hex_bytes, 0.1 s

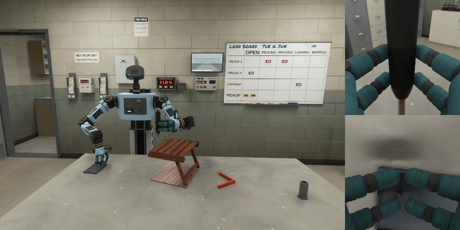R -488 609 1371, 18 98 -2, -6 -1 -100, 3, tips 19 -10 109, 19 10 109, -19 10 109, -19 -10 109. L -80 276 1159, -85 0 -52, -52 0 85, 21, tips 19 19 130, 19 -19 130, -19 -19 130, -19 19 130. Base. Camera 625, 0 18 98, 100 0 0

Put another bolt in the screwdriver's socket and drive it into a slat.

8058017FA800800800F7B800800800800800800800800800800800800800800800800800800F14800800800800800800800800800800800800800800800
